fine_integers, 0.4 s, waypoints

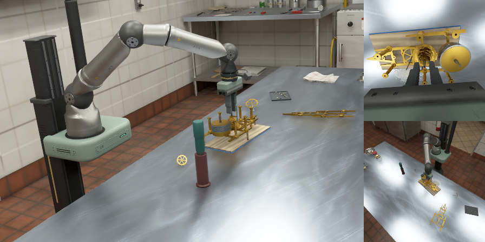R 598 248 888, -1 1 -100, -13 -99 -1, 20. Base. Camera 1371 -1309 1443, -51 80 -32, 85 51 -9
59843,24814,88784,-31223,2059,97,2049,0,0,0

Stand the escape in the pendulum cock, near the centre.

59796,24722,94564,-31204,2057,76,2049,0,18,0
